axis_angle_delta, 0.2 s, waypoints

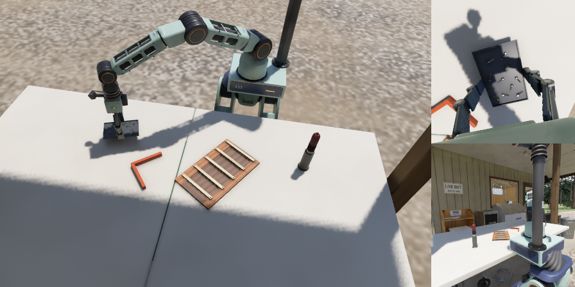R 411 -526 53, 0 1 -100, -94 -34 -1, 96. Base. Camera 1293 -30 1035, -66 -6 -75, -15 99 5

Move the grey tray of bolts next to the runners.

position: 0.0 0.0 0.3; rotation: 0.09 0.03 1.00 0.6; gripper: 8.6
base: 0.2 1.3 0.0
